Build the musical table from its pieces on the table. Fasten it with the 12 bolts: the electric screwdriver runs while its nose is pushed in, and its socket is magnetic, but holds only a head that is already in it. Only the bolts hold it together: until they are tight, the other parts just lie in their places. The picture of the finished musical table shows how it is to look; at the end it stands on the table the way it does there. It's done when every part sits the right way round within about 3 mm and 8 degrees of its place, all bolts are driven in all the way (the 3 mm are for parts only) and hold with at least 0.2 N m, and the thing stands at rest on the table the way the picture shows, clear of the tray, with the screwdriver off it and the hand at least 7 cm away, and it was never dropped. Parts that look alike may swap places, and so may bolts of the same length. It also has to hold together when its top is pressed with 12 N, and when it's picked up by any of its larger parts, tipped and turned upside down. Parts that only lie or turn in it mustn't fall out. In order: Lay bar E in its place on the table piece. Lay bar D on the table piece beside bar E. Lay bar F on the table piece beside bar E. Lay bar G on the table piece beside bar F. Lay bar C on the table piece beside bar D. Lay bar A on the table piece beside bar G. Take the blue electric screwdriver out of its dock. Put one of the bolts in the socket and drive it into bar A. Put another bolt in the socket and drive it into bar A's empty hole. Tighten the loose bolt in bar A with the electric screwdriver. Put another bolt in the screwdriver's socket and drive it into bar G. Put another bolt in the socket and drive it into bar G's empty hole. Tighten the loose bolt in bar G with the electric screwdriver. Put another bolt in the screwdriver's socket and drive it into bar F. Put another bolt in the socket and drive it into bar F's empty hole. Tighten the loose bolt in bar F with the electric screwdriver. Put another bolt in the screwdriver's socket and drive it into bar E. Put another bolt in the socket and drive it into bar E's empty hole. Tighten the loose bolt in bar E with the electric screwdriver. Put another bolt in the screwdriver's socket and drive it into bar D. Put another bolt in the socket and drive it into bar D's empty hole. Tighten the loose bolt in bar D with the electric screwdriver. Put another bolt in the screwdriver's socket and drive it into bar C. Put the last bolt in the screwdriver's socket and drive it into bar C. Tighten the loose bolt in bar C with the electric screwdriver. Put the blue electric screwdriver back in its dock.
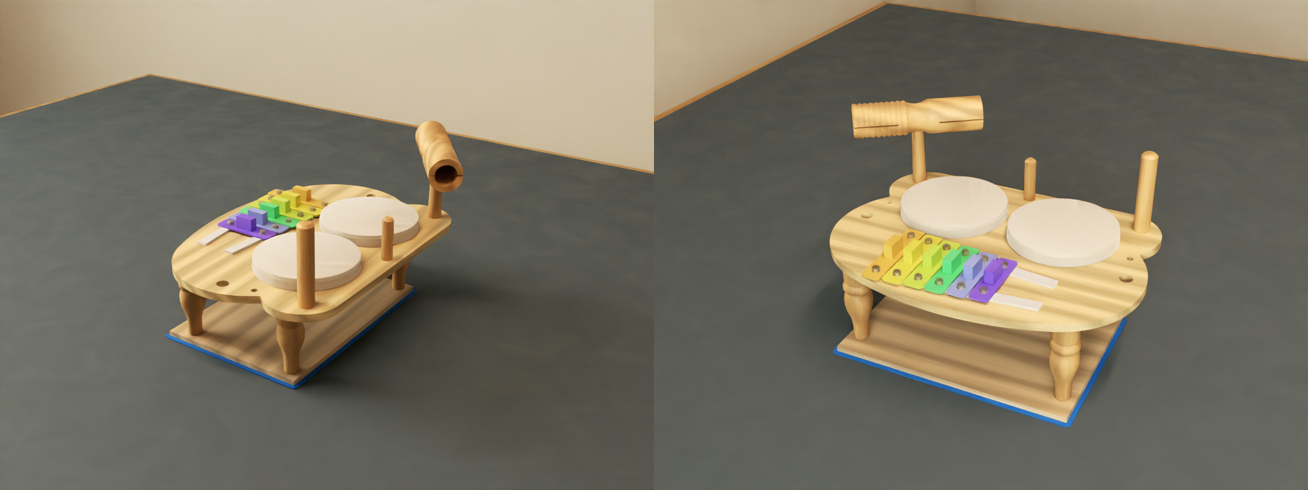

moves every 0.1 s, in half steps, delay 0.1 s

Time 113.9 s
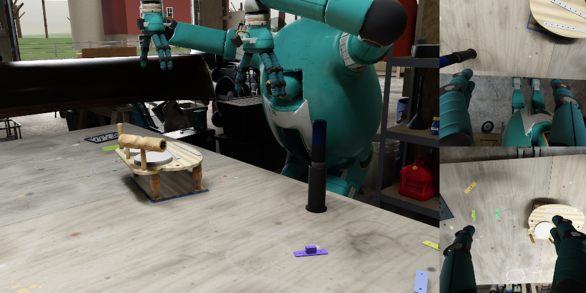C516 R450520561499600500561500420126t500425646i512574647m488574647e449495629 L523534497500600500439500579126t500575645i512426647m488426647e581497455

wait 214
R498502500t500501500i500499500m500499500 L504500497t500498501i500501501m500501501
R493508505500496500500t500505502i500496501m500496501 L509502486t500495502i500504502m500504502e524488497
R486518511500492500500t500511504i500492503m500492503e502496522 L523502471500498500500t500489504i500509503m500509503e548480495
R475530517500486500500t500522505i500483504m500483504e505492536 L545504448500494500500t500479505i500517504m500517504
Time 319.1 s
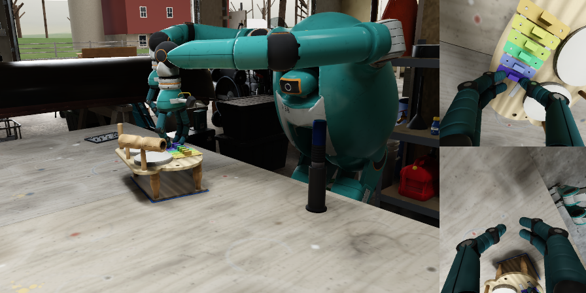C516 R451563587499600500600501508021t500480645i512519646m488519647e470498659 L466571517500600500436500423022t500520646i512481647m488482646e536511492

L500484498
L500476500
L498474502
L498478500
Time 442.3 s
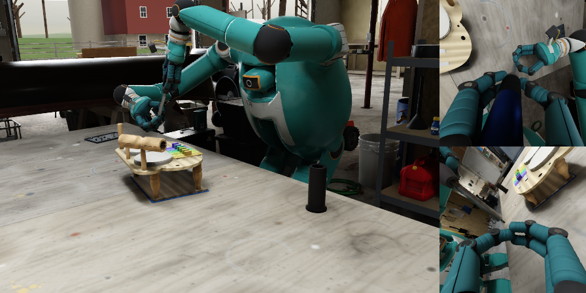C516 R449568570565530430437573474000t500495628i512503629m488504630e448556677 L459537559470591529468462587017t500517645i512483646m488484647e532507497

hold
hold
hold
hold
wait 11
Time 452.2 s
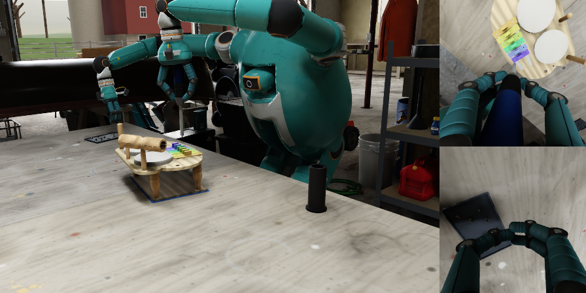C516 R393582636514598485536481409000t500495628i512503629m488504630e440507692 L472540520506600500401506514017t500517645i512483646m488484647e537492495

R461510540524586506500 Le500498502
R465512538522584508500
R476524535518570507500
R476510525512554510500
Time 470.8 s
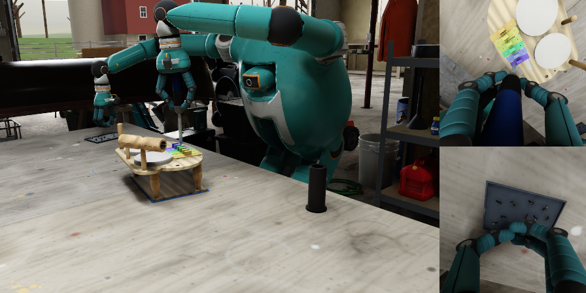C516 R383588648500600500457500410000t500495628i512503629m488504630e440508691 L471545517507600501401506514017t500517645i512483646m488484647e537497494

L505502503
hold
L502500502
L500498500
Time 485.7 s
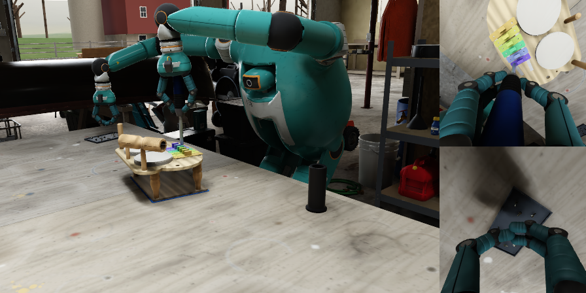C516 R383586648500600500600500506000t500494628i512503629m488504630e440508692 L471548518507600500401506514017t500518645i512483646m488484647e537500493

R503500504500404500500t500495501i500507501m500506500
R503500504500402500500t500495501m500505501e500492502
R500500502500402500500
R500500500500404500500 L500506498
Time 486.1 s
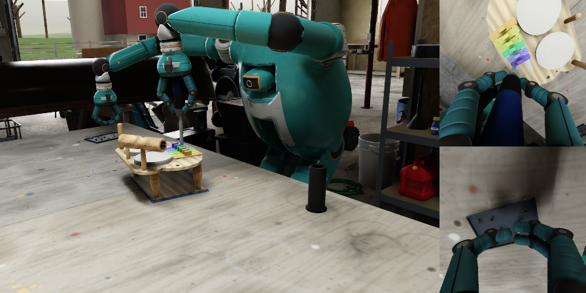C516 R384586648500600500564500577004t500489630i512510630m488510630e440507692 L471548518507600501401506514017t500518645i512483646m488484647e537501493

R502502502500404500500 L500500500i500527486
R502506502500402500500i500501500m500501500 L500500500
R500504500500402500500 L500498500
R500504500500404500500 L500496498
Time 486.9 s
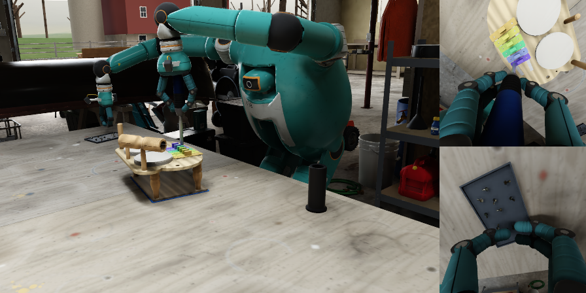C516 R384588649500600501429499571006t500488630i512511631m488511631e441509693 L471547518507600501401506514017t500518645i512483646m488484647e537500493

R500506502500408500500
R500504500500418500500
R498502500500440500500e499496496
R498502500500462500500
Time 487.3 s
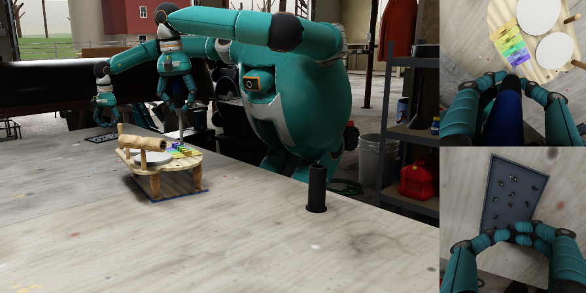C516 R384588649499600501403499525006t500488630i512511631m488511631e441509693 L471546518506600501401506514017t500518645i512483646m488484647e537500493

hold
R502506502500496498500
hold
hold
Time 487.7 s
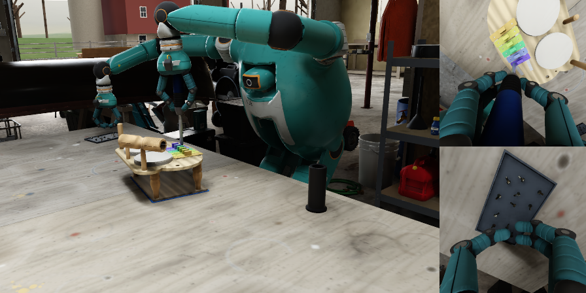C516 R384589649500600500402500521006t500488630i512511631m488511631e441509692 L471546518507600501401506514017t500518645i512483646m488484647e537499494

hold
hold
hold
hold
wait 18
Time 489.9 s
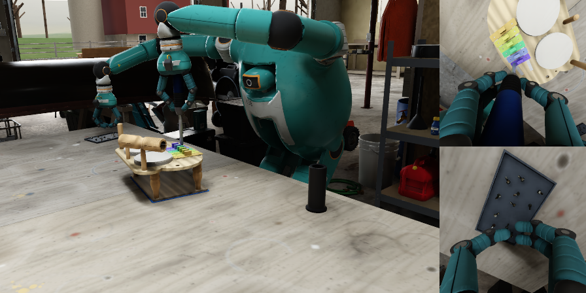C516 R384589649500600500402500521006t500488630i512511631m488511631e441509692 L471546518506600501401506514017t500518645i512483646m488484647e538499493

hold
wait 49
R500500500500506500500
R500498500500518500500
R500496500500536500500
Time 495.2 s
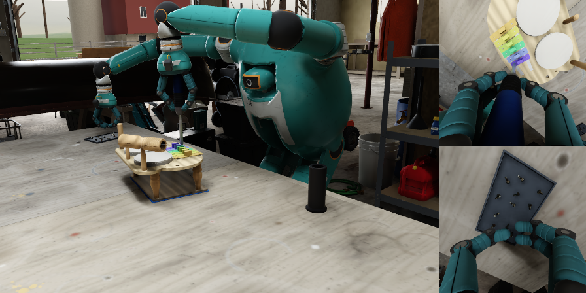C516 R384589649500600500403500524006t500488630i512511631m488511631e441509693 L471546518506600501401506514017t500518645i512483646m488484647e538499493

R500496500500562500500 Li500526486
R500496500500580500500
R500494498500590500500
R500494498500594500500
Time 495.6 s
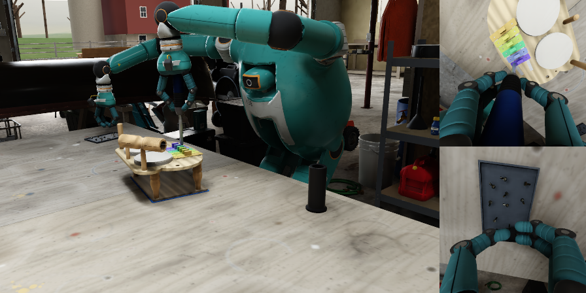C516 R384588649500600500433500574006t500488630i512511631m488511631e441508693 L471546518506600501401506514017t500518645i512483646m488484647e537499493

R500494500500596500500
R500496500500596500500
R500496500500596500500
R500496500500596500500
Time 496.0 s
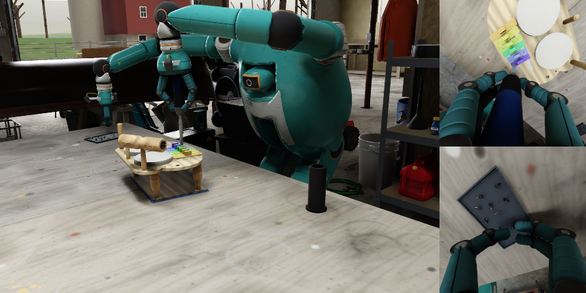C516 R384587649500600500490500599006t500488630i512511631m488511631e441508693 L471546518506600501401506514017t500518645i512483646m488484647e538499493

R498496500500596500500
R498498498500596500500e497494495
R497500496500596500500
R499500494500596500500
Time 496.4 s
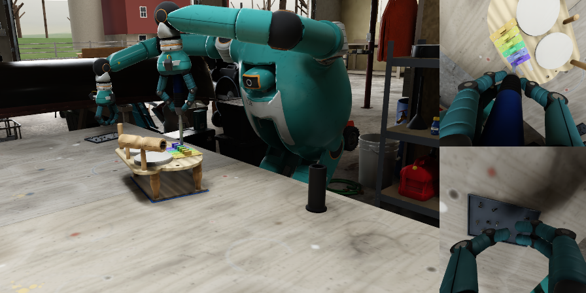C516 R383586649499600500566501576006t500488630i512511631m488511631e441507692 L471546518506600501401506514017t500518645i512483646m488484647e538499494

R499502494500596498500
R499500496500596500500
R499500496502596500500
R497500496500596500500
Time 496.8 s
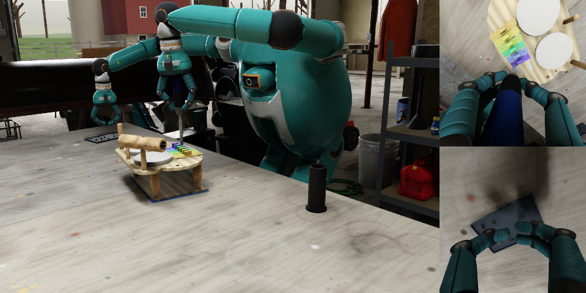C516 R383586648500600500599500513006t500488630i512511631m488511631e440508692 L471546518507600501401506514017t500518645i512483646m488484647e538499494

R497500495500596500500
R499500496500596500500
R500502498500596500500
R498504500500596500500e497494496
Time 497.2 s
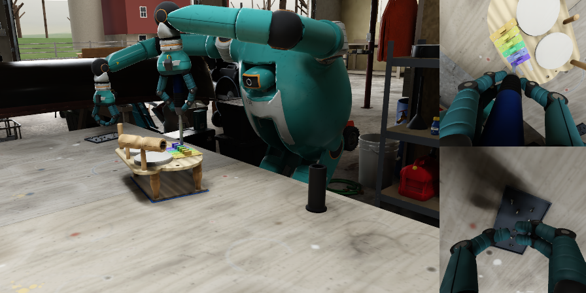C516 R383586647499600500583501444006t500488630i512511631m488511631e440508691 L471546518507600501401506514017t500518645i512483646m488484647e538499494

R498506500500596500500
R500504500500596500500
R500504500500594500500
R500506500500594500500
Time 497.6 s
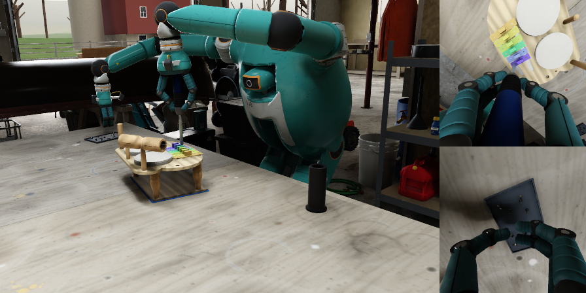C516 R383587647499600500525501403006t500488630i512511631m488511631e440508690 L471546518506600501401506514017t500518645i512483646m488484647e537500493

R500506500500592500500
R500504500500580500500
R500504500500558500500
R500502498500534500500
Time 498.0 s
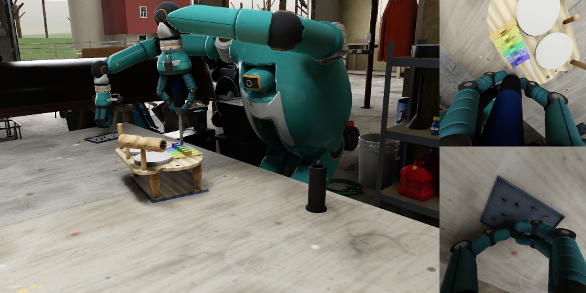C516 R383588647500600501471500404006t500488630i512511631m488511631e439508690 L471546518506600501401506514017t500518645i512483646m488484647e537500493

R502502500500514500500
R500500500
hold
hold
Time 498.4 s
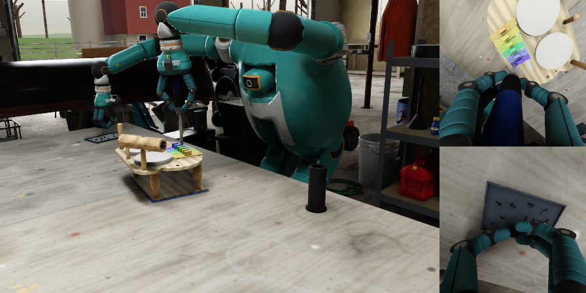C516 R383589647500600501461500408006t500488630i512511631m488511631e439508690 L471546518506600501401506514017t500518645i512483646m488484647e537500493

hold
hold
hold
hold
hold
hold
hold
hold
hold
hold
hold
hold
hold
hold
hold
Lt500475487
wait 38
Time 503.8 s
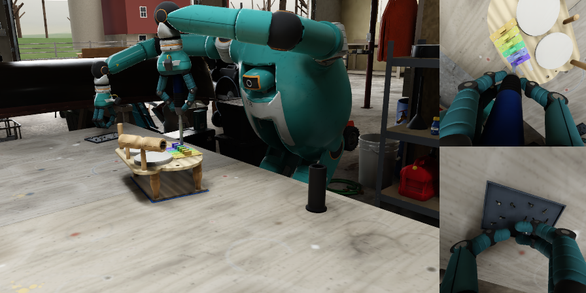C516 R383589647500600501461500408006t500488630i512511631m488511631e439508690 L471546518506600501401506514017t500518645i512483646m488484647e537500493

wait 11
Li500526487
hold
hold
hold
hold
hold
R502502500
R505506497500502500500
R509510494
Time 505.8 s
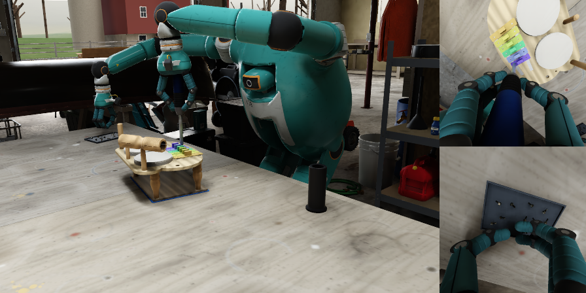C516 R383589647499600500461500408006t500488630i512511631m488511631e439508690 L471546518506600501401506514017t500518645i512483646m488484647e537500493

R516520489500504500500
R522528487500506500500
R522530487
R515526491500504500500
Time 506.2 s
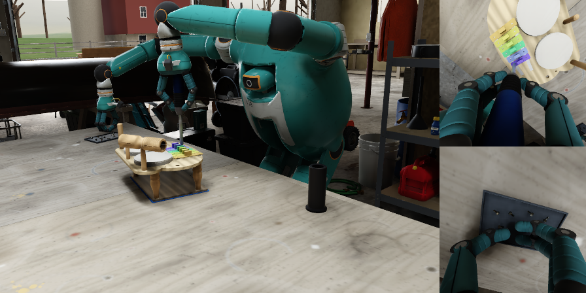C516 R387594644500600501458500409006t500488630i512511631m488511631e440510691 L471546518506600501401506514017t500518645i512483646m488484647e537500493

R507520495
R502512500
R502508502
hold
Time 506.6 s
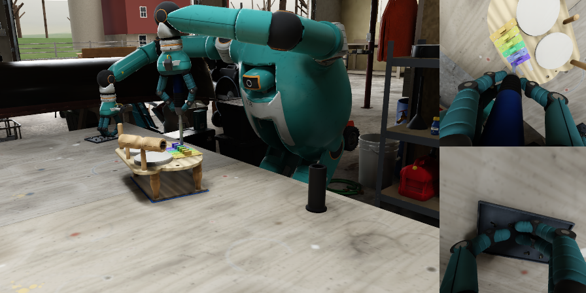C516 R388597644499600501457500410006t500488630i512511631m488511631e439511690 L471546518506600501401506514017t500518645i512483646m488484647e537500493

R500502500
hold
hold
hold
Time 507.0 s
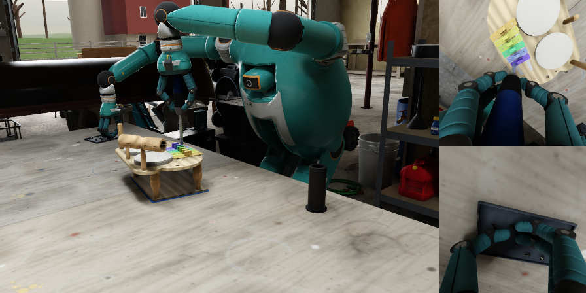C516 R389598644499600501457500410006t500488630i512511631m488511631e439511690 L471546518506600501401506514017t500518645i512483646m488484647e537500493

hold
hold
hold
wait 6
R500502500t500505500i500495500m500495500
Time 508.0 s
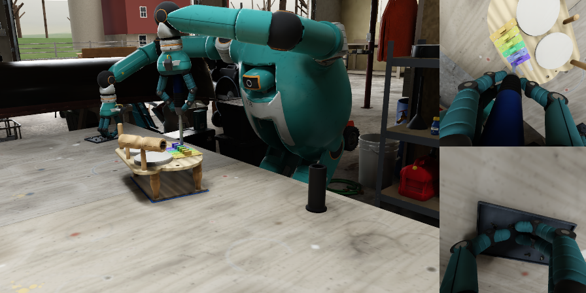C516 R388598644499600501457500410006t500488630i512511631m488511631e439511690 L471546518506600501401506514017t500518645i512483646m488484647e537500493

hold
Rt500505500i500495500m500495500
Rt500504500i500496500m500496500
Rt500501499i500499499m500499499
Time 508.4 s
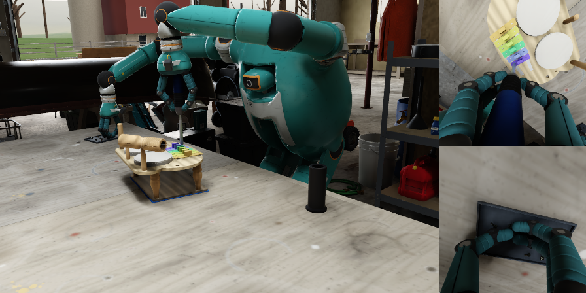C516 R388598644499600500457500410000t500494629i512506630m488506631e439511690 L471546518506600501401506514017t500518645i512483646m488484647e537500493

Rt500502499i500498499m500498499
Ri500498499m500498499
Rt500502499
hold
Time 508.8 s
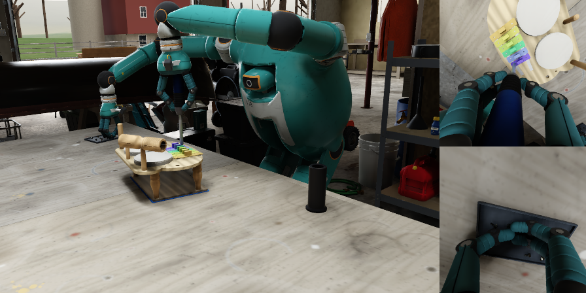C516 R389598644499600501457500410000t500494629i512505630m488505630e439511690 L471546518506600501401506514017t500518645i512483646m488484647e537500493

hold
hold
hold
R500498500
R500494500
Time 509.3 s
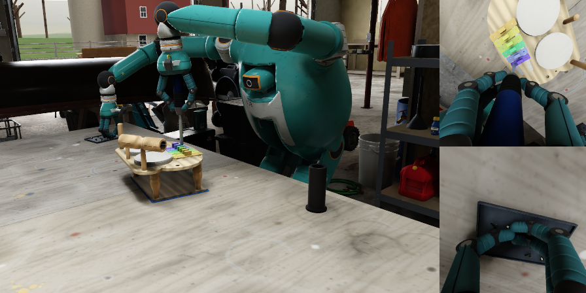C516 R389598644499600501457500410000t500494629i512505630m488504630e439511690 L471546518506600501401506514017t500518645i512483646m488484647e537500493

R500488498
R500480498
R502476498
R502476500
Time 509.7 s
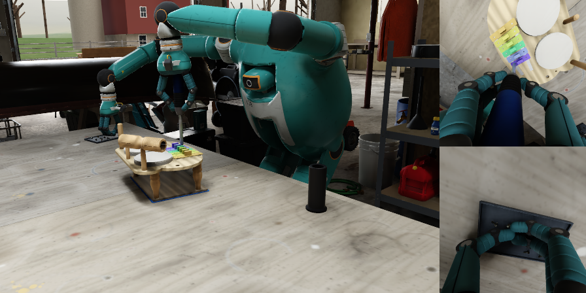C516 R389595643499600500457500410000t500494629i512504630m488504630e440509691 L471546518507600501401506514017t500518645i512483646m488484647e537500493

R500482500
R500490500
hold
hold
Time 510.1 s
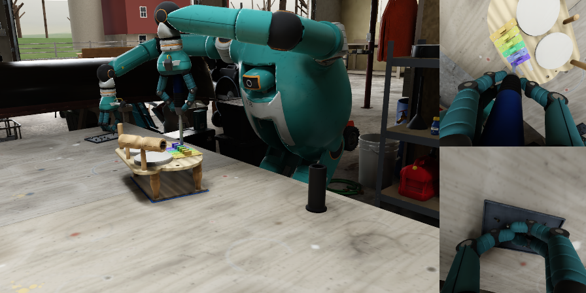C516 R389591643499600500457500410000t500494629i512504630m488504630e440508692 L471546518506600501401506514017t500518645i512483646m488484647e537500493

hold
hold
hold
hold
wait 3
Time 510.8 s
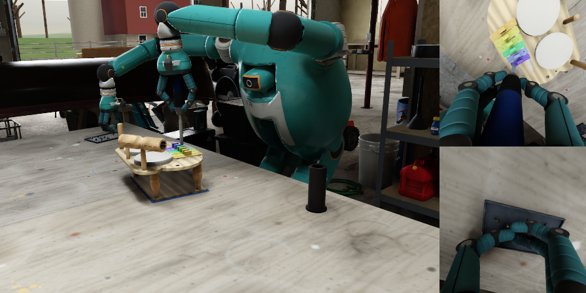C516 R389591643499600501457500410000t500494629i512504630m488504630e440508692 L471546518506600501401506514017t500518645i512483646m488484647e537500493

hold
hold
hold
hold
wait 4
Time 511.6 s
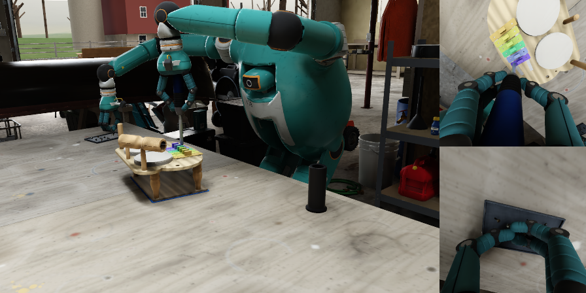C516 R389592643499600501457500410000t500494629i512504630m488504630e440508692 L471546518507600501401506514017t500518645i512483646m488484647e537500493

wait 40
L502502502
hold
L500500502
R500500500 Lt500474487
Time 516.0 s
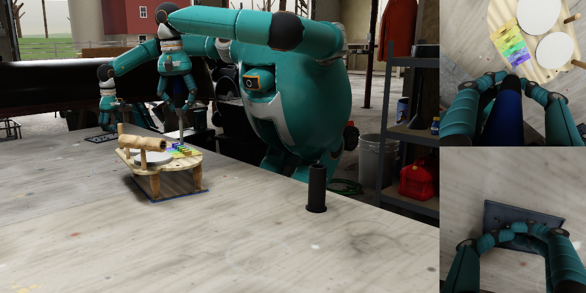C516 R389592643499600501457500410000t500494629i512504630m488504630e440508692 L471547518506600501401506514017t500518645i512483646m488484647e538500493

L498498502
L498500500
L498502498
L499504496
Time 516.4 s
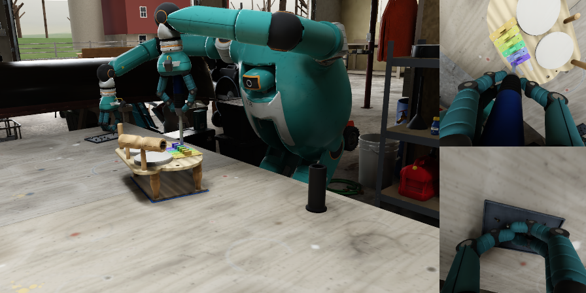C516 R389591643499600500457500410000t500494629i512504630m488504630e440508692 L471547518507600501401506514017t500517645i512483646m488484647e537500493

L501504496
L504502497
L504502499
L502502502
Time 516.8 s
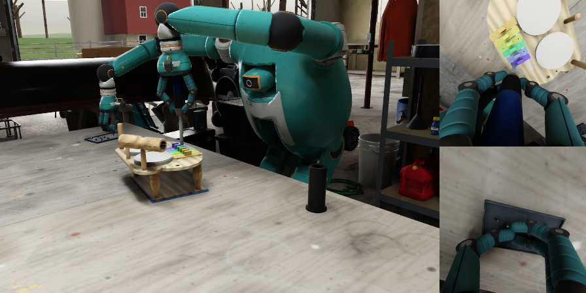C516 R389592643499600501457500410000t500494629i512504630m488504630e440508692 L471547518506600501401506514017t500518645i512483646m488484647e538500493

L501502504
L499502504
L498502500
L496502499
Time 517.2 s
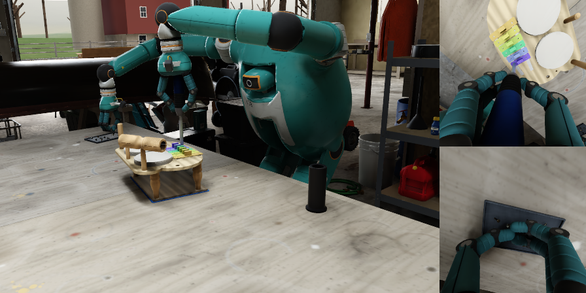C516 R389592643499600501457500410000t500494629i512504630m488504630e440508691 L471547518506600500401506514017t500518645i512483646m488484647e537500493

L497502496
L499500496
L502500498
L502500500498500500500
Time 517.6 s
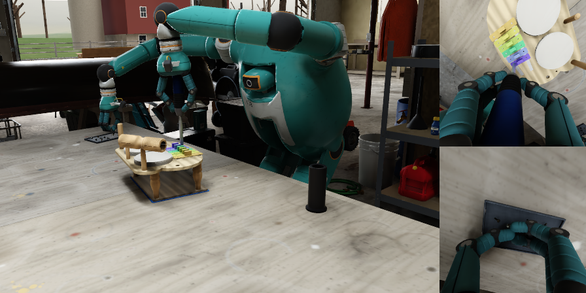C516 R389592643499600501457500410000t500494629i512504630m488504630e440508692 L471547518507600501401507514017t500518645i512483646m488484647e537500493

hold
hold
hold
hold
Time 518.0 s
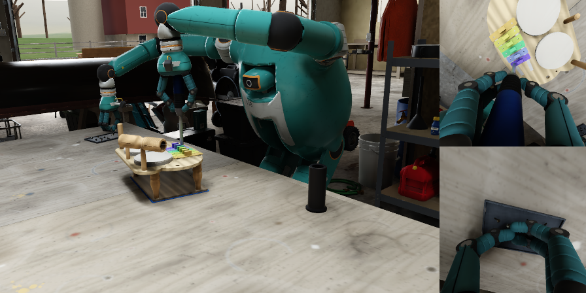C516 R389592643499600500457500410000t500494629i512504630m488504630e440508692 L471547518507600500401506514017t500518645i512483646m488484647e537500493

Le498516500
hold
hold
hold
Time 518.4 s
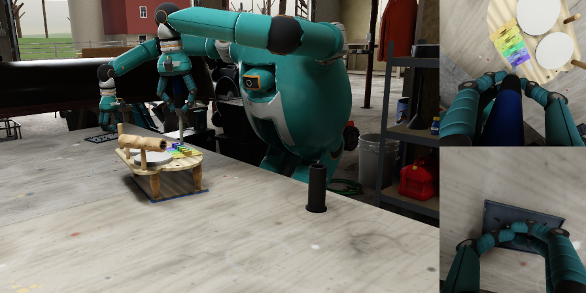C516 R389592643499600501457500410000t500494629i512504630m488504630e440508691 L471547518506600501401506514017t500518645i512483646m488484647e537502493

hold
hold
hold
hold
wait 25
